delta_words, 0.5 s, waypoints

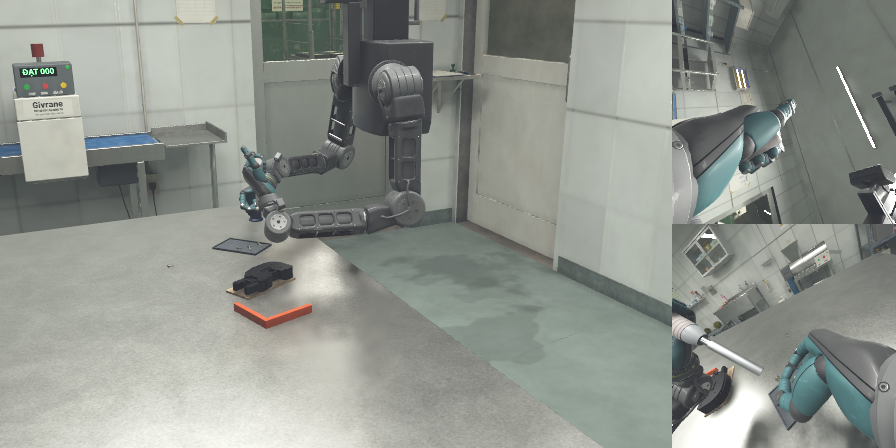R -240 602 2037, 30 47 -83, -95 7 -30, 0, tips 18 40 106, 19 53 108, 7 45 63, -10 43 56. L -197 391 1926, 33 -75 58, 94 30 -15, 0, tips 66 -95 79, 21 -39 77, 5 -36 72, -11 -35 67. Base. Camera 700, 0 30 95, 100 1 0

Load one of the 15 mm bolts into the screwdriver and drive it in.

R right 0t500508496i503488491m500500500r500500500 L left 2 down 3 away 2 tipaway 0t499499501i500499495m500499495r500498497
